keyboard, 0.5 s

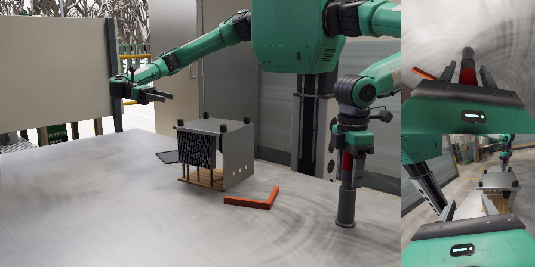R -136 189 1368, 94 17 -31, -31 0 -95, 64. L 347 317 814, 0 100 0, 10 0 -99, 60. Camera 438, -1 24 97, 100 3 0

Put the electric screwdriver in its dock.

L> r41 w1
